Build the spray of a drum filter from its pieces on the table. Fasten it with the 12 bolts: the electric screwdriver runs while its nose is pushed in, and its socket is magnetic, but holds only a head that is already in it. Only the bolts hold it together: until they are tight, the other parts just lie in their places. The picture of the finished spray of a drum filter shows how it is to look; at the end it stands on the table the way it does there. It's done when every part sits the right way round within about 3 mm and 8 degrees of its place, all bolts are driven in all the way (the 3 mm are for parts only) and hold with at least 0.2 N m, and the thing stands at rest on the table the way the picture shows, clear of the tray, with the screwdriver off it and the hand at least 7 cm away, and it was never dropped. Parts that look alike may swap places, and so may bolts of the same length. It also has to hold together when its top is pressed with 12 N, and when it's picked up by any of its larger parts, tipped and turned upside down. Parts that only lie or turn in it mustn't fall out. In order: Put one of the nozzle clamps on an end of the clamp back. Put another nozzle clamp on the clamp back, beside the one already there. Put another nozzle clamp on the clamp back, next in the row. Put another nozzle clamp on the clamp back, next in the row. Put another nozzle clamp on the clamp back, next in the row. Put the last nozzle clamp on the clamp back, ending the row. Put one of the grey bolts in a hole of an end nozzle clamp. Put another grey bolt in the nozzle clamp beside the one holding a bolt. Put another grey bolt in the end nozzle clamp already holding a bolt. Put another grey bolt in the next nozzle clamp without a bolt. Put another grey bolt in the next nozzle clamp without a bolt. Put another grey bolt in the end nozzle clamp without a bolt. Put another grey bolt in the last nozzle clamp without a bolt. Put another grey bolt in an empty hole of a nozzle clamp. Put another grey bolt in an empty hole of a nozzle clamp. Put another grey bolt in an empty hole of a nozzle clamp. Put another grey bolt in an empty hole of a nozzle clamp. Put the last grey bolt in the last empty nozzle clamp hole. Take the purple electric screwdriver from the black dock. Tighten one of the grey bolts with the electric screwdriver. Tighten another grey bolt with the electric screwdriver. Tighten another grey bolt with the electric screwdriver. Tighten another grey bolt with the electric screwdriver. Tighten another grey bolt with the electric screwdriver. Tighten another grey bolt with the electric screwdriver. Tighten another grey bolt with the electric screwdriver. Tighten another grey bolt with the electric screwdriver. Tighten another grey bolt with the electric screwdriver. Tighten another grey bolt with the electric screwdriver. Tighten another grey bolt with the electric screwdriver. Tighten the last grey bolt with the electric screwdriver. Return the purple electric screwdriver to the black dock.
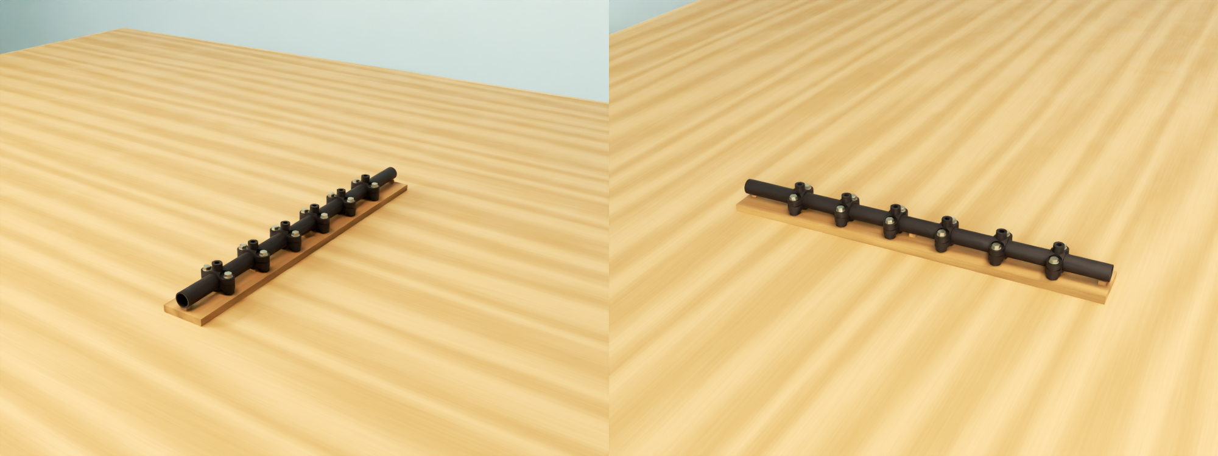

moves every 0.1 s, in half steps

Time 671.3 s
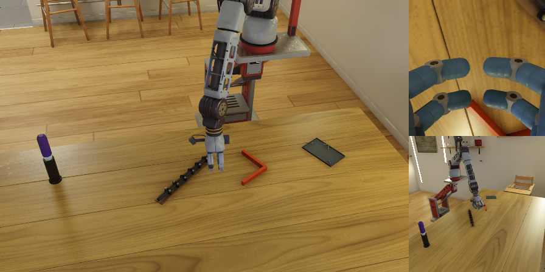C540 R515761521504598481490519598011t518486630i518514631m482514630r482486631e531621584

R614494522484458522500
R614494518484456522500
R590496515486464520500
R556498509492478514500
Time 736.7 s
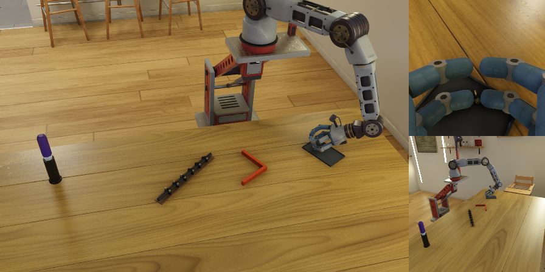C540 R614772574419552525530501595006t518489631i518511631m482512630r482488630e633658595

Rm500503500r500497500
hold
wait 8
R498502500
R500504500
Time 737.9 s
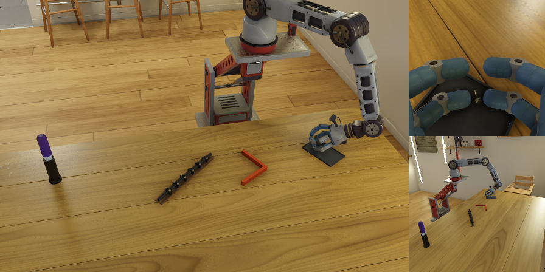C540 R614772574419552525530501595012t518486631i518514631m482514631r482486631e633658595

R500504502
hold
R500504500
hold
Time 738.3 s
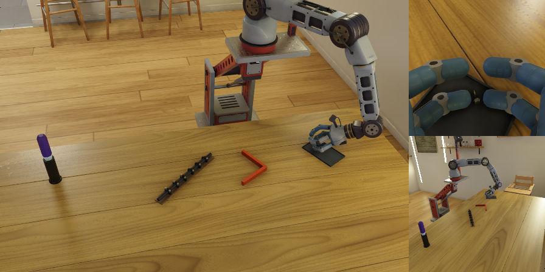C540 R614773574419552525530501595012t518486631i518514631m482514630r482486631e633659595

R500506500
R498500500
hold
hold
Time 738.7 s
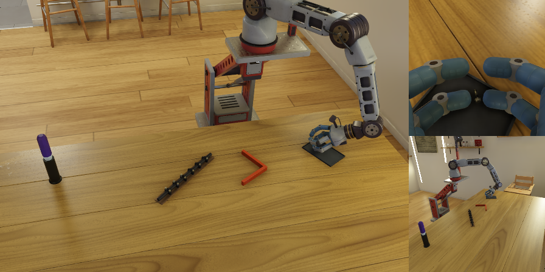C540 R614773574419552526530500595012t518486631i518514631m482513630r482486630e633659595

R500500502
hold
Rm500501501
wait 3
Rm500502501
hold
R500498500
R500494500
R500490500
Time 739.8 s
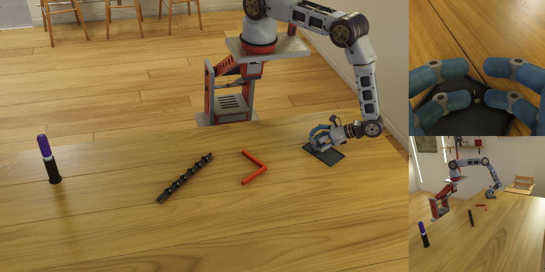C540 R614772575419552526530501595012t518486631i518514631m482515631r482486630e633658595

R500490500500494500500m500500499
R500494498500480500500m500499499
R500498498500470500500
R500500498500466500500
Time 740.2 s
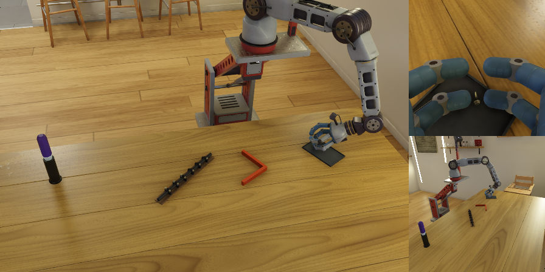C540 R613771574416552514517500599012t518486631i518514631m482514631r482486630e635655597

R500502498500472500500
R502504500500482500500
R500506500
R500506500
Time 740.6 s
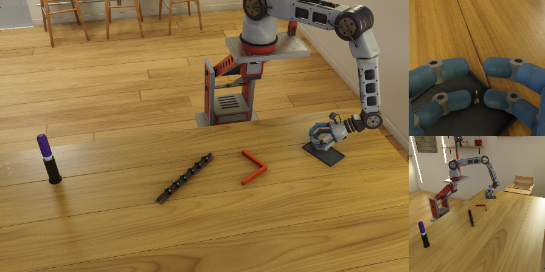C540 R613772573415552505506500600012t518486631i518514631m482514631r482486630e638654600

R500506498
R500504500
R500504500
hold
R500504500
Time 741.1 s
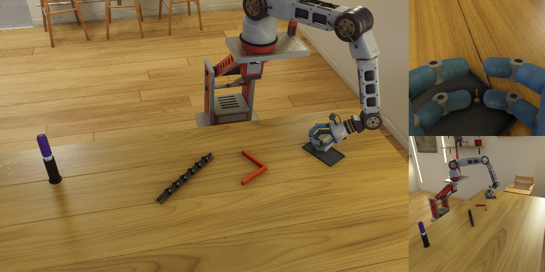C540 R613772573415552505506500600012t518486631i518514631m482514630r482486630e638655600

R500500500
hold
hold
hold
hold
Rm500500501
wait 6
R498502500
R498504500t500502500i500498500m500498500r500502500
Rt500505500i500495500m500495500r500505500
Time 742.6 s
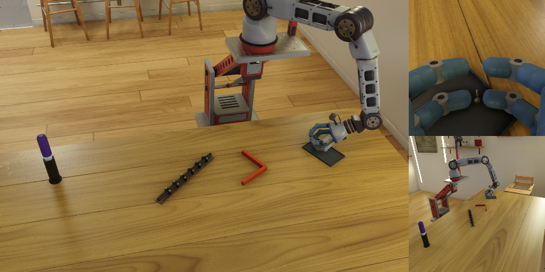C540 R613772573415552505506500600010t518487631i518513631m482513631r482487630e638655600

Rt500505500i500495500m500495500
Rt500504500i500495500m500495500r500505500
Rt500504500i500495500m500495500r500505500
Rt500504500i500495500m500495500r500505500
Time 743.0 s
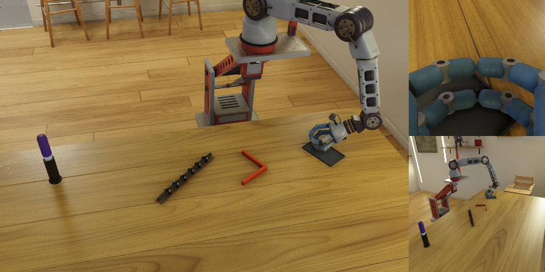C540 R613772573415553505506500600000t518493631i518507631m482509631r482492631e638655600

Rt500504500m500500499r500499500
Rt500500499i500497498m500497498r500503498
Rt500501497i500495496m500495496r500505496
Rm500495497
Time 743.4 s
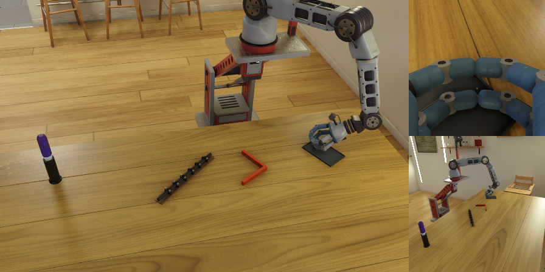C540 R613772573415553505506500600000t518493630i518505630m482508630r482493630e638655600

Rt500503498i500495497m500494498r500506498
Rm500494498
hold
R500502500r500506497
hold
R500500500
R500498500
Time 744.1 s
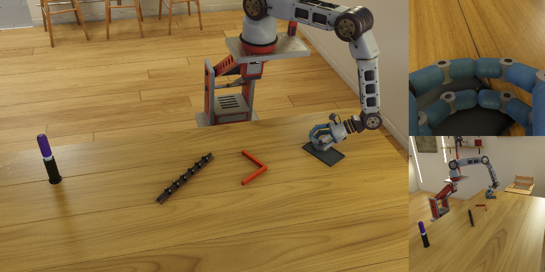C540 R613772573415553505506500600000t518493630i518505630m482508631r482493631e638655600

R500496500
hold
R500498500t500503498i500494497m500494496r500506496
Rt500504498m500493496r500507496
Ri500493496m500492495r500508495
Rt500505497i500492496m500491495
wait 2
R502500498t500504498i500494497m500493496r500507496
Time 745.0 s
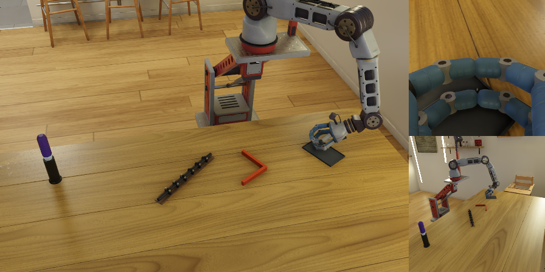C540 R613772573415552505506501600000t518493630i518505630m482507631r482493631e638654600

R506502494t500503498i500495497m500494496r500506496
R508502492t500503499i500496498m500495497r500505497
R506502494t500502499
R502502498i500497498m500496498r500504498
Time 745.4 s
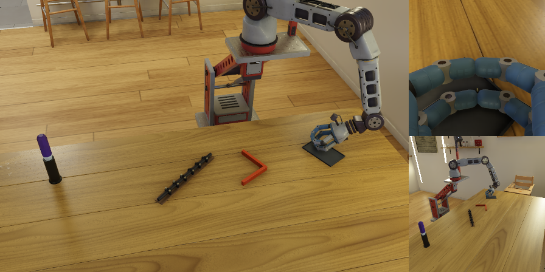C540 R615772572415552505506500600000t518493630i518505630m482507631r482493631e638655600

R500504500
R500506500
R500506500i500497498
R498506500
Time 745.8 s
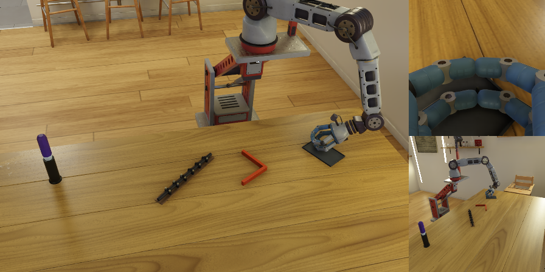C540 R615772572415553505506500600000t518493630i518505630m482507631r482493631e638656600

Rt500502499m500496498
Rr500503498
R500500500
R500498500
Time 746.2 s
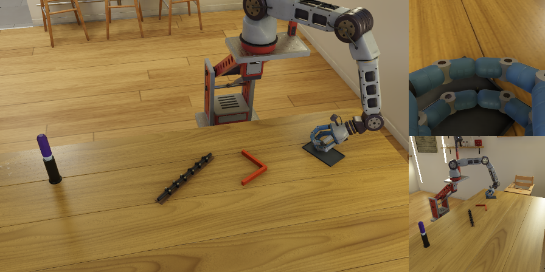C540 R615773572415553505506500600000t518493630i518505630m482507631r482493631e638656600

R500496500
R500496500
R500496500
R500496500
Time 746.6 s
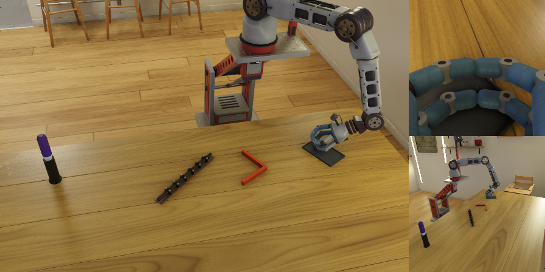C540 R615772572415552505506500600000t518493630i518505630m482507631r482493631e638655600

hold
Rm500497498
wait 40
Rm500496498r500504498
R500496500t500506497i500491495m500491495r500509495
R498490500t500510493i500486490m500485490r500515490
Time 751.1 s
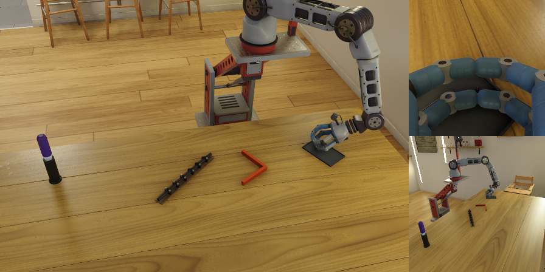C540 R615771572415552505506500600000t518494630i518505630m482507631r482493631e638655600

R492484498498496500500t500511492i500483488m500482488r500518488
R482482494496494502500
R474484492494490502500
R466486487490486500500m500482487r500518487
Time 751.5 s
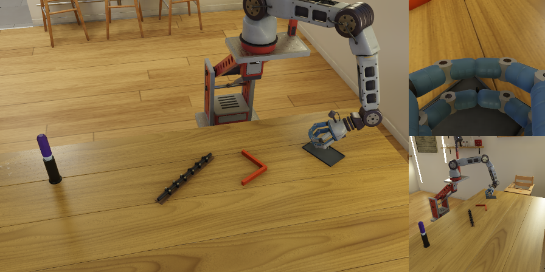C540 R611768571414552499501504600000t518494630i518504630m482507631r482494631e637650600

R460488487490484498500
R458490485490484498500
R456494485492486496500
R456496487492486494500
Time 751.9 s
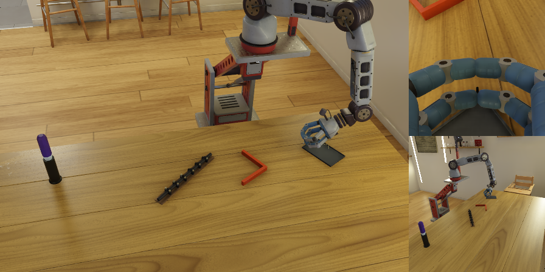C540 R602766567417553486491510599000t518494630i518504630m482507631r482494631e634644599

R454496487492488492500
R452496487492488492500
R452496487494490490500
R454496487496492490500
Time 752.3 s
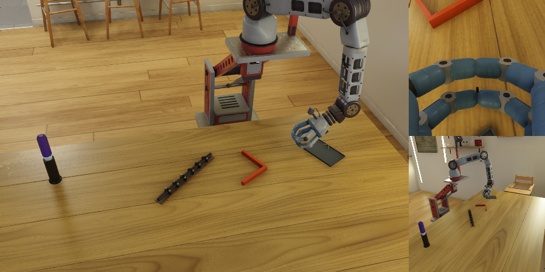C540 R593766564421558478484516597000t518494630i518504630m482507631r482494631e629638596

R454496487496494488500
R452496489496494486500
R452494489496496484500
R454494489496498484500
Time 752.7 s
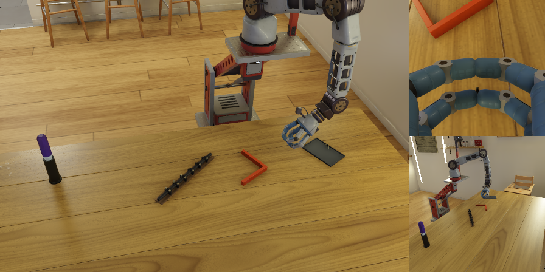C540 R583765562428564473482520596000t518494630i518504630m482507631r482494631e621632592

R454496487496500482500
R454498487498500482500
R454496485498502482500
R454496487498504482500
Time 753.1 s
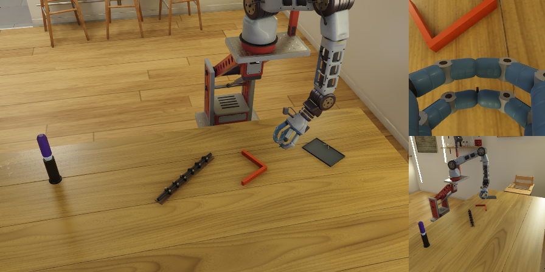C540 R574765559436572473486524596000t518494630i518504630m482507631r482494631e610626588

R454496487496506480500
R454500489496506480500
R456500487496506480500
R456500485498506480500
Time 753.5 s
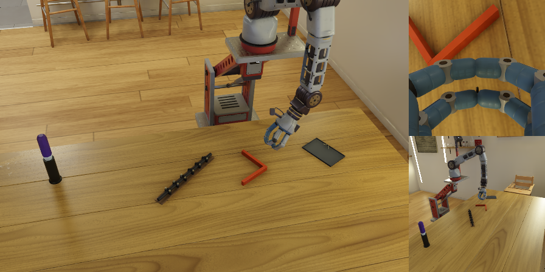C540 R566765556446580473493527596000t518494630i518504630m482507631r482494631e598621585

R456498485498508478500
R454498489498508478500
R454500491496508480500
R454502489496508480500
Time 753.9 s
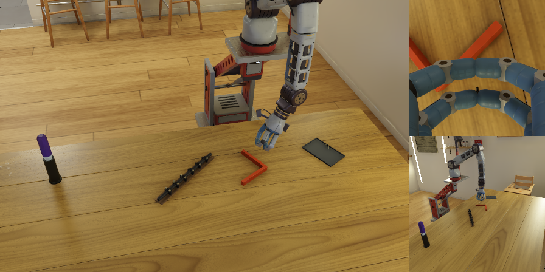C540 R557765554456586475503529596000t518494630i518504630m482507631r482494631e584617583

R456500489498510480500
R454500489498510480500
R456500487498510482500
R454500489498510482500
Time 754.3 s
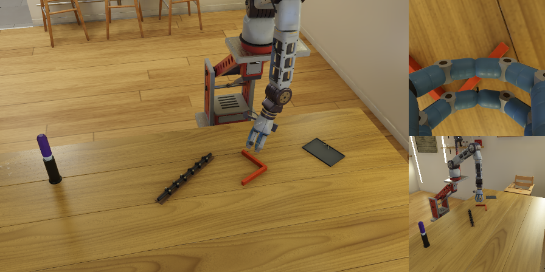C540 R548765552466591476513529595000t518494630i518504630m482507631r482494631e570615582

R454500489498512482500
R452500489498512482500
R454500489498514482500
R456500489498514484500
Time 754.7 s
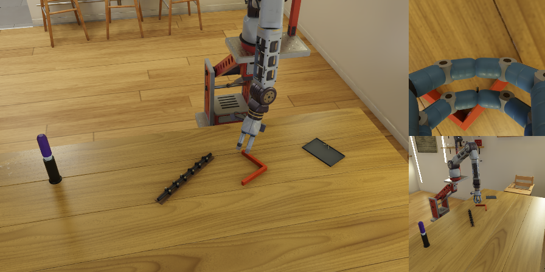C540 R539765550476594478525528593000t518494630i518504630m482507631r482494631e558613583

R460502489498516484500
R462504489498516486500
R462502491498516486500
R462502493500516486500
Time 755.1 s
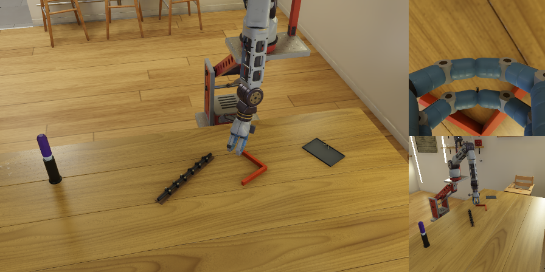C540 R531766548483596479538526589000t518494630i518504630m482507631r482494631e548613584

R462500491498516486500
R462500489498516486500
R462500491498518486500
R464500489498518486500
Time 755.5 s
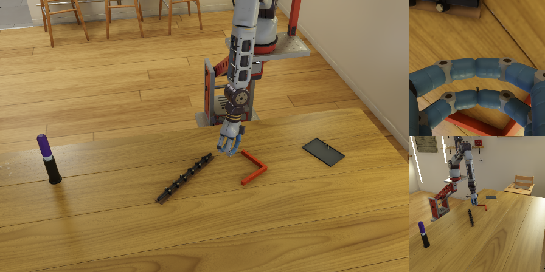C540 R524766546490597480551522583000t518494630i518504630m482507631r482494631e539614585

R464502491498516486500
R464500489498516486500
R462500489498516486500
R460498487498516486500
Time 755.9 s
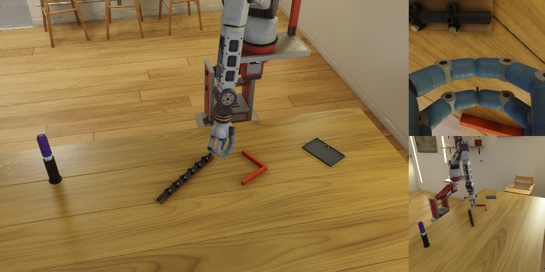C540 R517766544497598479562518577000t518494630i518504630m482507631r482494631e531615587

R458500489498516486500
R458500489498516486500
R456502487496514484500
R452500485496514484500
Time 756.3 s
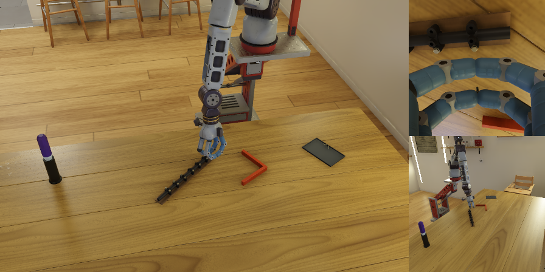C540 R509766542506597477571512569000t518494630i518504630m482507631r482494631e523618589

R446502483496512484500
R444502483498508486500
R442504483500504488500
R444502483500502490500
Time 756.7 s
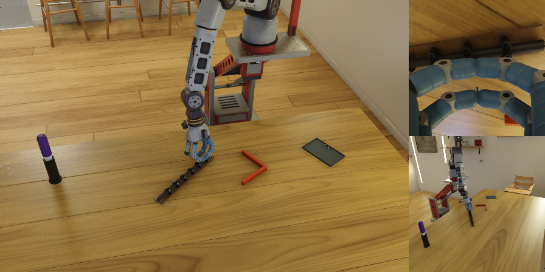C540 R498767539513596476575506566000t518494630i518504630m482507631r482494631e514622592

R448504485502500492500
R450504487502498494500
R456506489504494496500
R458508489504494498500
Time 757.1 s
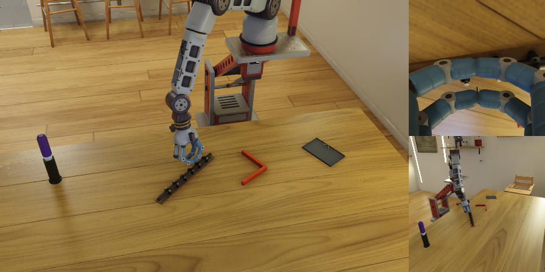C540 R488767536518596478574501568000t518494630i518504630m482507631r482494631e508628593

R468510491504496500500
R476514494502498500500
R486514496502498500500
R492512498
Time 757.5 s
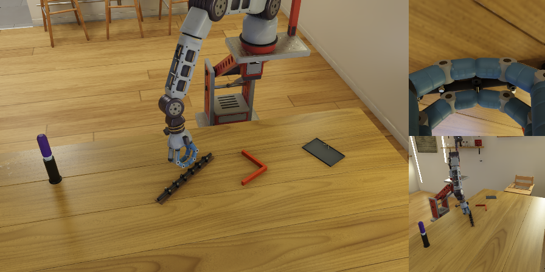C540 R484770535519596481572500569000t518494630i518504630m482507631r482494631e505633593

R498506498
hold
hold
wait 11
R500502500t500513490i500480484m500478482r500522482
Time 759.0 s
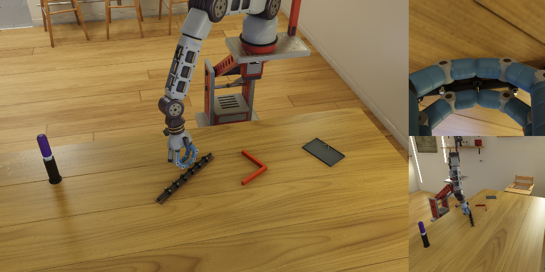C540 R484771535518596481572500569000t518494630i518504629m482507631r482494631e505634592

R500506498t500514489i500479483m500477481r500523481
R502510498i500478483
R502510498
R502506500
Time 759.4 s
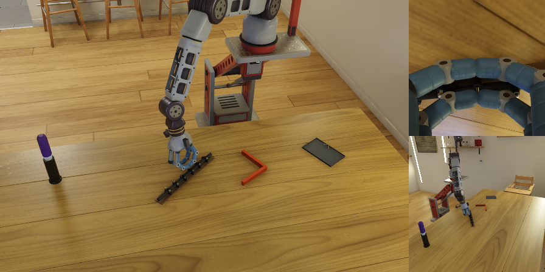C540 R484772535518596481573500569000t518494629i518504629m482507631r482494631e505635592

hold
R502502500
hold
hold
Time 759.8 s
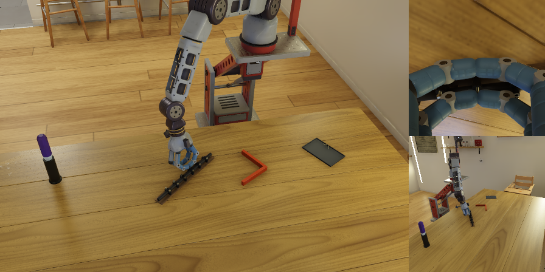C540 R484773535518596481573500569000t518494629i518504629m482507631r482494631e505636592

R500500500500496500500
R500500500500498500500
R500500500500504500500
hold
